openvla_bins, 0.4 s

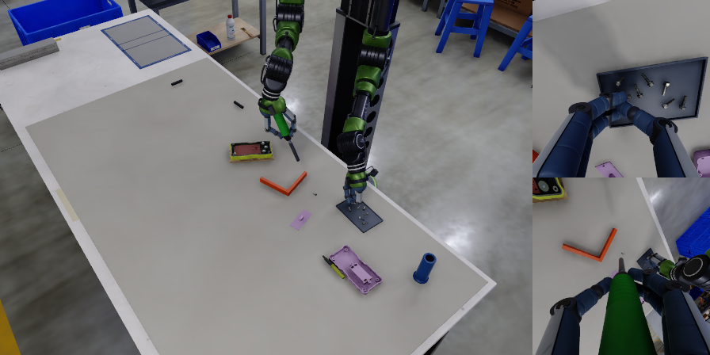R 66 -154 1509, 41 75 53, 91 -31 -26, 19, tips 0 -19 144, 12 17 145, -12 19 146. L 312 84 1584, 1 69 73, 35 68 -65, 0, tips 0 1 142, 12 -1 144, -12 -1 144. Base. Camera 1995, 0 -69 -73

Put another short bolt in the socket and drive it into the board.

128 128 128 128 128 128 9 128 128 128 128 128 128 128 128 128 128 122 122 127 126 128 0 128 128 128 128 128 128 128 128 128 128 128 128
